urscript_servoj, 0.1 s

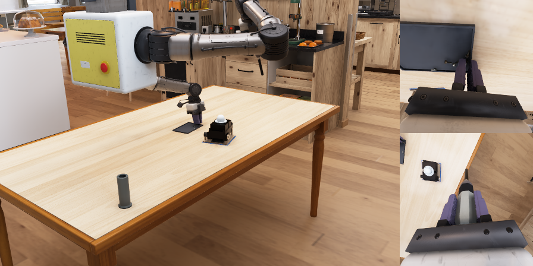R joints 90 64 -68 116 80 -94 -165, 506 -330 489, 42 0 -91, 52 -82 24, 30. L joints 53 4 -62 37 59 -70 -69, 625 75 23, -2 -16 -99, 100 -9 0, 8. Torso joints 421. Base. Camera -1072 -1215 733, 75 57 -34, 59 -80 -3
servoj([1.5714, 1.1195, -1.1863, 2.0306, 1.3997, -1.6421, -2.8841]) # right
rq_move(172) # right
servoj([0.9265, 0.0691, -1.0861, 0.6381, 1.0221, -1.2238, -1.2007]) # left
rq_move(233) # left
set_torso([0.421])
set_base([0.000, 0.000, 0.0000])

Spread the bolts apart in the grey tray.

servoj([1.5723, 1.1192, -1.1854, 2.0307, 1.3993, -1.6419, -2.8836]) # right
rq_move(255) # right
servoj([0.9281, 0.1014, -1.0839, 0.7127, 1.0191, -1.2598, -1.1666]) # left
rq_move(231) # left
set_base([0.000, 0.000, 0.0002])
